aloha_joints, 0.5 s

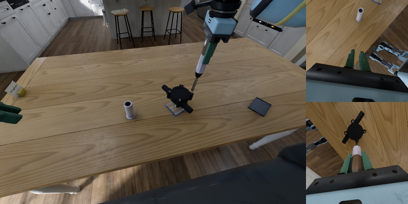R joints 137 46 -85 91 -77 106 -25, 536 -269 1050, 1 0 -100, 96 -29 1, 28. L joints 98 63 -32 129 -75 100 5, 404 254 1050, 21 -37 -91, -87 -50 0, 15. Torso joints 362. Base. Head -12 50. Camera 205 -16 1258, 63 -13 -77, -21 -98 0
[1.706, 1.104, -0.555, 2.245, -1.308, 1.751, 0.086, 0.14, 2.390, 0.797, -1.491, 1.591, -1.351, 1.845, -0.437, 0.25, 0.362, 0.000, 0.000, 0.000, -0.207, 0.875]

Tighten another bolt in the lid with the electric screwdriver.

[1.705, 1.105, -0.554, 2.246, -1.308, 1.751, 0.085, 0.14, 2.374, 0.807, -1.494, 1.609, -1.361, 1.829, -0.433, 0.00, 0.362, 0.000, 0.000, 0.000, -0.206, 0.875]
